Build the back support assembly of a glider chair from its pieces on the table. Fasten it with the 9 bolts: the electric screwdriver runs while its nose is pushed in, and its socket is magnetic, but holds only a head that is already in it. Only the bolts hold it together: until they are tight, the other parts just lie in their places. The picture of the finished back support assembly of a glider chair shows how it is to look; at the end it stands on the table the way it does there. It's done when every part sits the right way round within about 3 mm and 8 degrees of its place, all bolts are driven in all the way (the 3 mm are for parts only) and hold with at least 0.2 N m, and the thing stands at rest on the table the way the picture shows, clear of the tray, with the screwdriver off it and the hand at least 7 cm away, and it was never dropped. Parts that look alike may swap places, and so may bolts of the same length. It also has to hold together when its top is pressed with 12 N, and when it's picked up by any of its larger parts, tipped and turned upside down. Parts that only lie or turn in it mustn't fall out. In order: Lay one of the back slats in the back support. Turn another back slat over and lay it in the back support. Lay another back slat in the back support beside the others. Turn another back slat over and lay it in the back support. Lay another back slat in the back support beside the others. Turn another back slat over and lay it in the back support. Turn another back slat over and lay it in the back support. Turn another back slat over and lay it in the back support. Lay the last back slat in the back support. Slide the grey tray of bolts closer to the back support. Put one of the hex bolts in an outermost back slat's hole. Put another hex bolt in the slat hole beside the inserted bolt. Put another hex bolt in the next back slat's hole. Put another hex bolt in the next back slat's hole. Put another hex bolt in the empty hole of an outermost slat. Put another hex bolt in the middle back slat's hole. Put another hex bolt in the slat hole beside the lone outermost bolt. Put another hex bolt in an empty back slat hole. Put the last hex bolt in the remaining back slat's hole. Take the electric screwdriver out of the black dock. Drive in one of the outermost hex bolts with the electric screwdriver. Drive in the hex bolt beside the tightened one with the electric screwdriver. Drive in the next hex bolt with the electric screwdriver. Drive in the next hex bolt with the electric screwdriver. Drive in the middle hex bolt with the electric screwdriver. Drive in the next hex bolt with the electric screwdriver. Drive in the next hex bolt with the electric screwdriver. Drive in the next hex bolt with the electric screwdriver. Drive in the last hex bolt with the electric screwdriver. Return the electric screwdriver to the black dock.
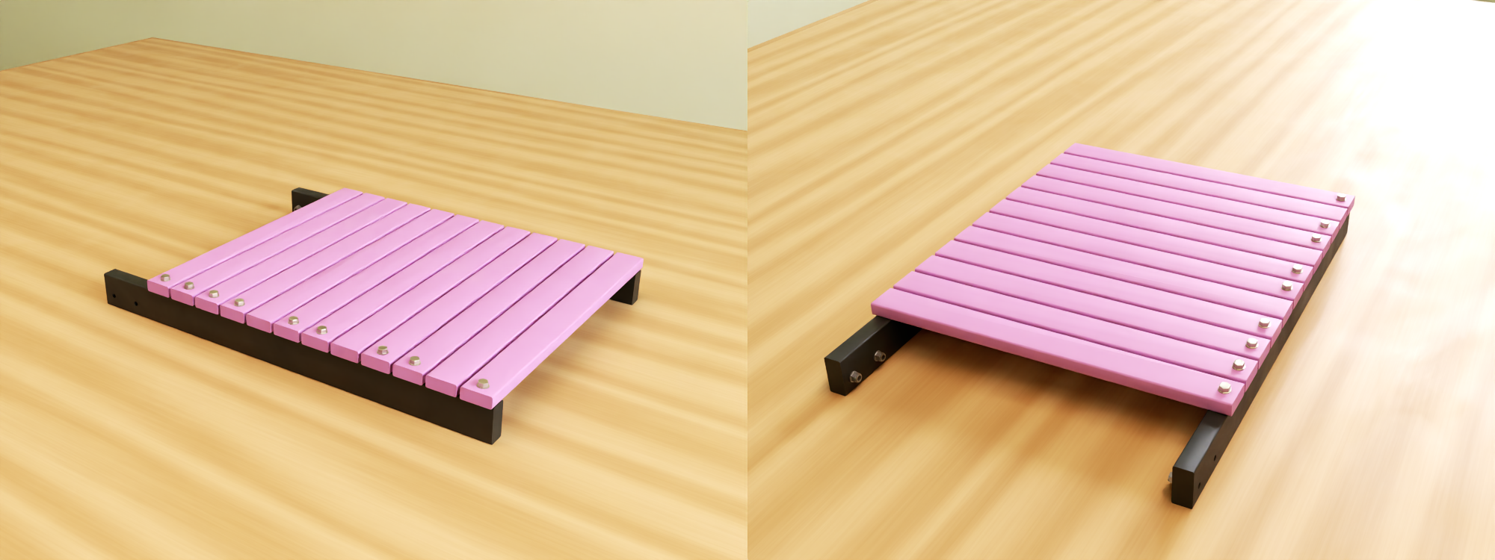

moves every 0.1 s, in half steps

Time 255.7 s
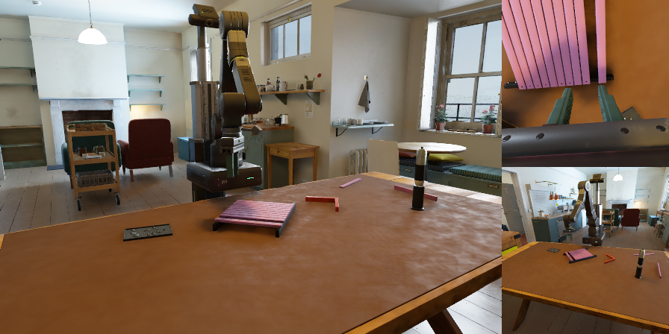C511 R479564532500600500472500404036e480433589

R511500511
R524500525
R538500540
R551500553500498500503
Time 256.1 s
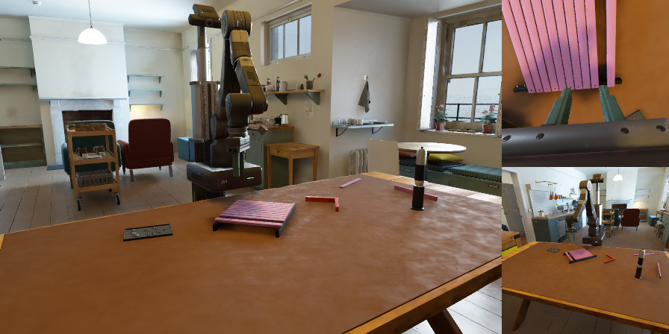C511 R485564538500600500472500404039e482432592

R562500564500498500495
R568502572500498498500
R573504576500498498500
R575506578500498500505
